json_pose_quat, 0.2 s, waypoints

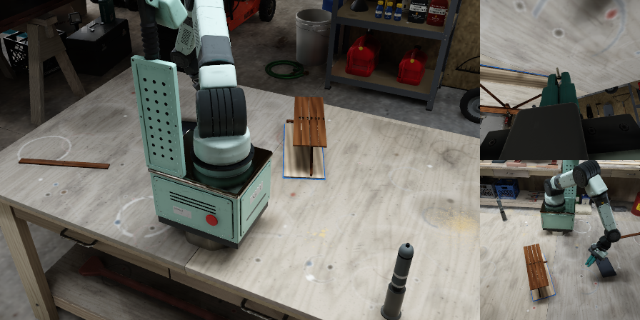R 451 218 128, 30 -44 -85, 67 73 -14, 6. Camera -927 -554 1003, 72 37 -58, 45 -89 -1
{"arm": {"position": [0.451, 0.218, 0.128], "rotation": [0.224, 0.332, 0.902, -0.163], "gripper": 0.006}}

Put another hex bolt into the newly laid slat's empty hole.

{"arm": {"position": [0.482, 0.133, 0.158], "rotation": [0.308, 0.483, 0.768, -0.285], "gripper": 0.000}}
